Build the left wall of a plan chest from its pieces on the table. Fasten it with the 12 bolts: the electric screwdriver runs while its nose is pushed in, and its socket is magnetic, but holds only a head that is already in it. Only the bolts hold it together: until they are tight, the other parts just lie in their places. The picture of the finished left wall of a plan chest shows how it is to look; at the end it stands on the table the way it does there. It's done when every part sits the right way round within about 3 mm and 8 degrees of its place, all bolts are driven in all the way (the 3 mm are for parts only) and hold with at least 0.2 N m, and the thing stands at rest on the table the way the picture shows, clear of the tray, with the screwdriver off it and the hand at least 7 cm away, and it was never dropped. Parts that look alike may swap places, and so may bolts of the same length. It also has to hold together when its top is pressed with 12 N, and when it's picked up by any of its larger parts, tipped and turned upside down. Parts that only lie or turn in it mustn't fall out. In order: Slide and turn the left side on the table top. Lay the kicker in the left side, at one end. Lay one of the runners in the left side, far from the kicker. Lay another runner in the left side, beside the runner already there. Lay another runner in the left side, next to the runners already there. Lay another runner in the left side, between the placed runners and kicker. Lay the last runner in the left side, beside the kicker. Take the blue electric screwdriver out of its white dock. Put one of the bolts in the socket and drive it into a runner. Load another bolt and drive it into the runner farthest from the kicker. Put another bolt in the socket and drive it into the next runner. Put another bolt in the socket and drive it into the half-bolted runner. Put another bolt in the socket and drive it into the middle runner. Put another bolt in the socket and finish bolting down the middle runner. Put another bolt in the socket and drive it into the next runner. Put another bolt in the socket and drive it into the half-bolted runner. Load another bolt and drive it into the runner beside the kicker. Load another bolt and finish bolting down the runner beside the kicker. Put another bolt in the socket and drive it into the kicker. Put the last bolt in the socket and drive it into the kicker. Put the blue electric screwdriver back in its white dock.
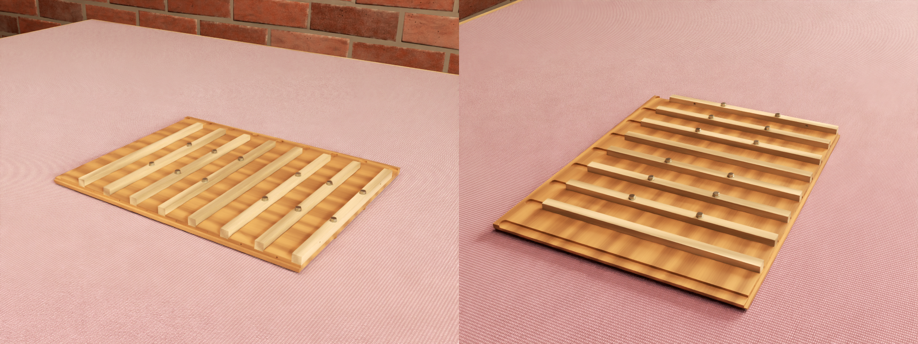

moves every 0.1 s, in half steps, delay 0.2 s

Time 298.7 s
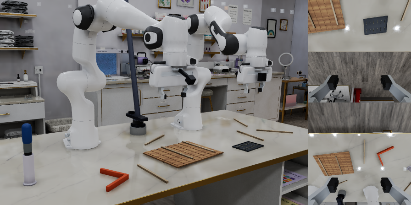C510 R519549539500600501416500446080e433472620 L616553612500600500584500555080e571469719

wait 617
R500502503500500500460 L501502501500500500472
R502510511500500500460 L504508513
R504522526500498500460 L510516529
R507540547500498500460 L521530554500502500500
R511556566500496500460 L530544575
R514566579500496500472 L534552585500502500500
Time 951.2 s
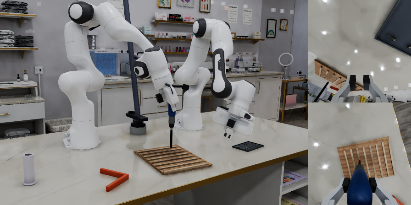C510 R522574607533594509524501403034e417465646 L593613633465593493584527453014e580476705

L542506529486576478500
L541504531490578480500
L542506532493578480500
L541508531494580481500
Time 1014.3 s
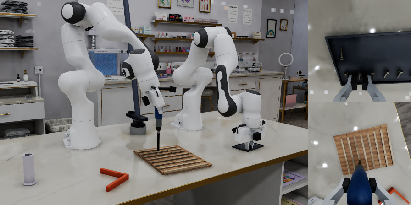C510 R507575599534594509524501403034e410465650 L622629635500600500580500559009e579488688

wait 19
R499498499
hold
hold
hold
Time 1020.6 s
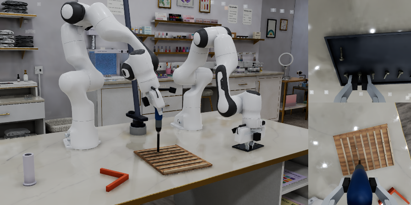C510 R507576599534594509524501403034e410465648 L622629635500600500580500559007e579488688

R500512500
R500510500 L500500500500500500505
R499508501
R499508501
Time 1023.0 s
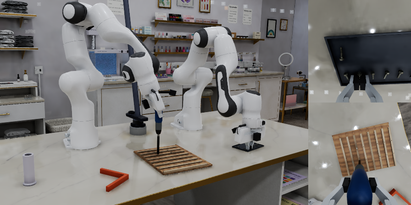C510 R507579599533594509524501403034e412465646 L622629635500600500580500559002e579488688

hold
hold
hold
hold
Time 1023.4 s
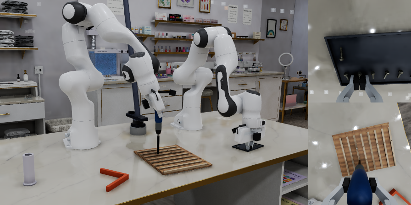C510 R507579599534594509524501403034e412465646 L622629635500600500580500559002e579488688

hold
hold
L500496500
L500488500
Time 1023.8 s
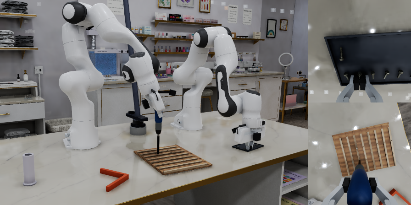C510 R507579599534594509524501403034e412465646 L622629635500600500580500559002e579488688

L493476495500498500500
L481464488501494501500
L459458472501488504500
L437460460501480507500
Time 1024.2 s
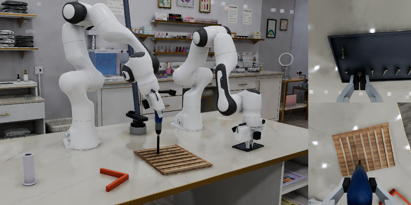C510 R507579599534594509524501403034e412465646 L622627634500600500580500560002e578486689

L421466450502476511500
L412474447501474516500
L410482444502474517500
L410488441502472520500
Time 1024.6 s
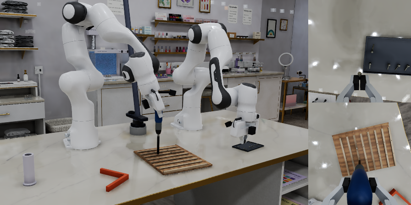C510 R507579599534594509524501403034e412465646 L610618627495600501571503570002e572482692

L411492440503474521500
L413496441504474523500
L411498443504474523500
L411498443506474524500
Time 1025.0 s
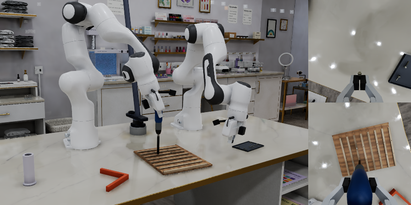C510 R507579599534594509524501403034e412465646 L591615615482598500555510583002e568483691

L410500441507474526500e486524472
L408502443507474526500
L407504444508476527500
L411502443510476529500
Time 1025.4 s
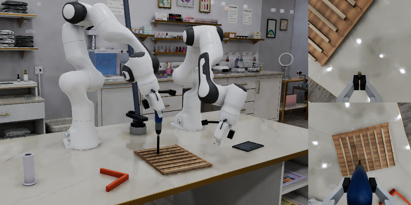C510 R507579599534594509524501403034e412465646 L575615605468595500538513592002e565487686

L411500443511476530500
L412500444511476530500
L414498446511476530500
L417496446512478532500
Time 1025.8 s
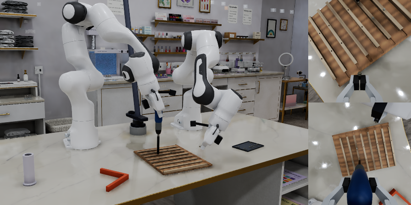C510 R506579599534594509524501403034e412465646 L553615591448585499516510598002e564494679

L422500452511482528500
L433510464509488522500
L445518477504492513500
L458526489
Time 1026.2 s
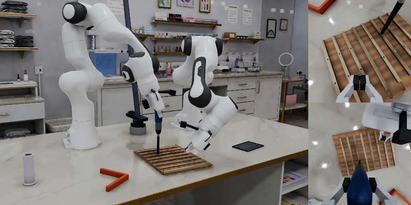C510 R507579599534594509524501403034e412465646 L535615581432573498499502600002e563502673

L470526497
L484526501
L496520498
L500516500
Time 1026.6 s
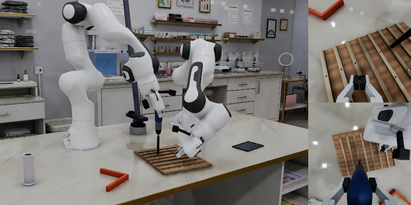C510 R507579599534594509524501403034e412465646 L525619578428569497496500600002e562508670

L500510500
L501506499
L503506500
L501506501
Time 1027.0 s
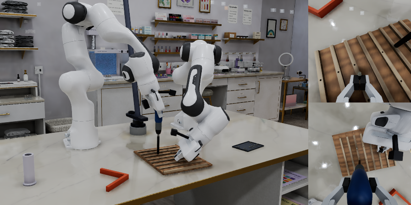C510 R506579599534594509524501403034e412465646 L524622578428569497496500600002e561510669

L500504500
hold
L500502500
hold
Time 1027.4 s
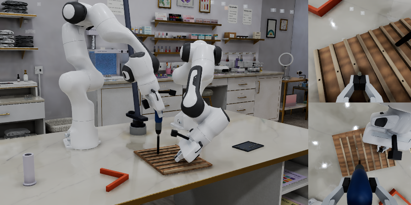C510 R507579599534594509524501403034e412465646 L524624578428569497496500600002e561510669

L500504500
hold
L500506500
L500508500
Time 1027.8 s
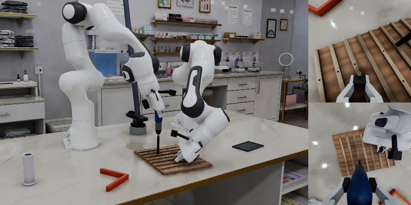C510 R507579599534594509524501403034e412465646 L524624577428569497496500600002e561511668

L500510500
L499510501
hold
L499510501
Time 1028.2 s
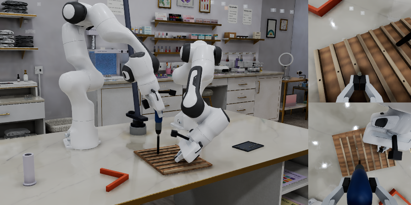C510 R507579599534594509524501403034e412465646 L524624577428569497496500600002e562511668

hold
hold
hold
hold
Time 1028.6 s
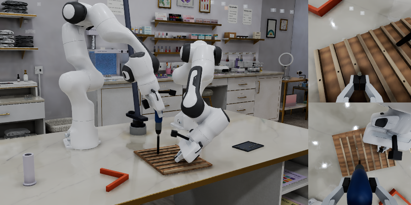C510 R507579599534594509524501403034e412465646 L524624577428569497496500600002e562511668

hold
hold
hold
hold
